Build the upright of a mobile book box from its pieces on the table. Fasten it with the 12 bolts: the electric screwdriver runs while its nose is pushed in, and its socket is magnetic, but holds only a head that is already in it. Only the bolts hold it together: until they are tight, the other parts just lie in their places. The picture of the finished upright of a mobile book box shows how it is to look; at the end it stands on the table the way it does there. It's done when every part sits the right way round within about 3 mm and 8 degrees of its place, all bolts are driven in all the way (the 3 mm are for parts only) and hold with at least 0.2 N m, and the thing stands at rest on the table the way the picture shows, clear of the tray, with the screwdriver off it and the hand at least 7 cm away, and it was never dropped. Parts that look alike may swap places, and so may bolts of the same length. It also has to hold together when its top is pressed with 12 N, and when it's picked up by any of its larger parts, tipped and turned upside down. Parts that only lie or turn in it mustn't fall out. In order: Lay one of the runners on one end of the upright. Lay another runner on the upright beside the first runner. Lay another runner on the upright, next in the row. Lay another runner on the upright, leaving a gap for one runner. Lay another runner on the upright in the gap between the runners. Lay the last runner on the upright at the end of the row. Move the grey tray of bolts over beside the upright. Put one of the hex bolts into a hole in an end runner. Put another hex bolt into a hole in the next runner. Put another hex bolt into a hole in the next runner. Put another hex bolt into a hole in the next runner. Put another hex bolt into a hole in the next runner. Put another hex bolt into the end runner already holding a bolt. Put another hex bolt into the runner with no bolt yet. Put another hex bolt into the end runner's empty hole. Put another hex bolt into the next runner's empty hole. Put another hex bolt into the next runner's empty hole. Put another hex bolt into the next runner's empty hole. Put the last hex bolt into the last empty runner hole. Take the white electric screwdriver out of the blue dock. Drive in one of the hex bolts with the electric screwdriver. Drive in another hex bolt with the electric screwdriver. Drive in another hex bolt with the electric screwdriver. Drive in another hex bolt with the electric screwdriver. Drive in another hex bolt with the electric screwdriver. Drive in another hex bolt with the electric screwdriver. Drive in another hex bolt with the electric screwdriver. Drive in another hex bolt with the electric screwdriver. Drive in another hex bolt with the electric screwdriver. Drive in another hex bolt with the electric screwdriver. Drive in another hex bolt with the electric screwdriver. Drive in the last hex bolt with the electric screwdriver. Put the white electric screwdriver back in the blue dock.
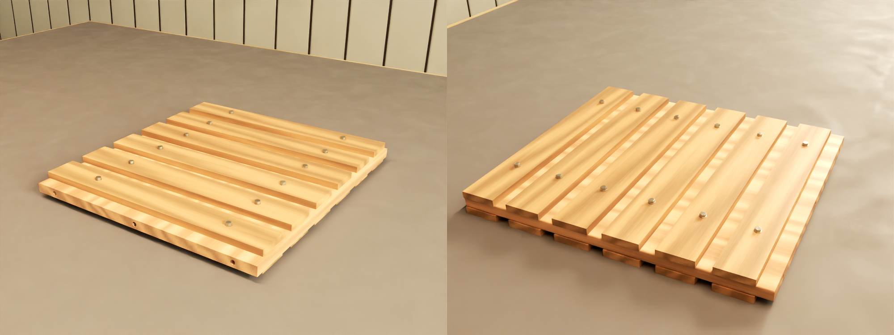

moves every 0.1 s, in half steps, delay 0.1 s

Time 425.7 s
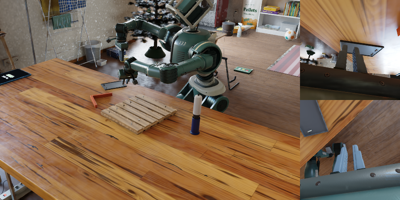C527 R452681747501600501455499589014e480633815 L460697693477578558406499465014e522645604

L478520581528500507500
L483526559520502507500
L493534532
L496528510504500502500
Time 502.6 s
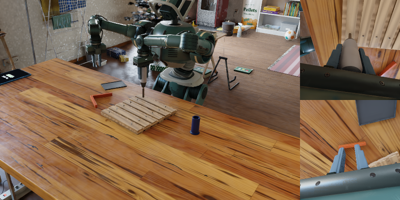C527 R422668682501600499590499544023e411619756 L491674656501600498423500436037e544606606

hold
hold
hold
hold
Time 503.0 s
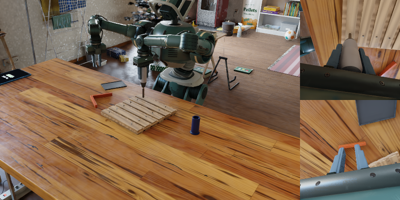C527 R422668682501600499590499544023e411619756 L491674655501600498423500436037e544606606

hold
hold
hold
hold
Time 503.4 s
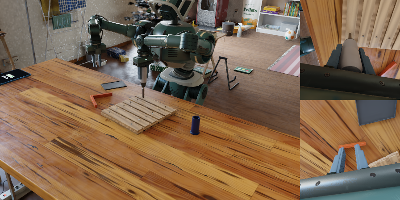C527 R422668682501600499590499544023e411619756 L491674655501600498423500436037e544606606

hold
hold
hold
hold
